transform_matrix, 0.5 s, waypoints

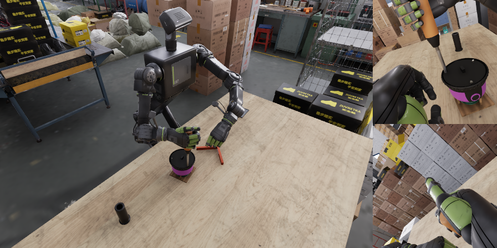R 483 -299 313, 24 97 -3, 97 -25 -4, 0, tips 68 94 79, 22 52 84, 5 49 84, -12 48 84, -30 57 84. L 481 -217 151, -26 -34 -90, -28 92 -27, 2, tips 17 -35 106, 18 -59 108, 7 -43 74, -10 -40 66, -21 -39 59. Base. Camera 893 -815 884, -52 56 -64, 74 68 -1
right matrix: 0.046 0.969 0.244 0.483 0.022 -0.245 0.969 -0.299 0.999 -0.040 -0.032 0.313; gripper: 0.000; thumb: 0.068 0.094 0.079; index: 0.022 0.052 0.084; middle: 0.005 0.049 0.084; ring: -0.012 0.048 0.084; little: -0.030 0.057 0.084
left matrix: -0.926 -0.277 -0.255 0.481 -0.181 0.922 -0.342 -0.217 0.330 -0.271 -0.904 0.151; gripper: 0.002; thumb: 0.017 -0.035 0.106; index: 0.018 -0.059 0.108; middle: 0.007 -0.043 0.074; ring: -0.010 -0.040 0.066; little: -0.021 -0.039 0.059
base: 0.000 0.000 0.000

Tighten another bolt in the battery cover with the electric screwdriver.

right matrix: 0.051 0.968 0.245 0.483 0.016 -0.246 0.969 -0.300 0.999 -0.046 -0.028 0.313; thumb: 0.065 0.095 0.080; index: 0.022 0.052 0.082; middle: 0.005 0.048 0.080; ring: -0.012 0.047 0.081; little: -0.030 0.057 0.083
left matrix: -0.927 -0.277 -0.254 0.480 -0.181 0.922 -0.343 -0.217 0.329 -0.272 -0.904 0.151; thumb: 0.018 -0.035 0.106; index: 0.018 -0.060 0.108; little: -0.021 -0.040 0.059
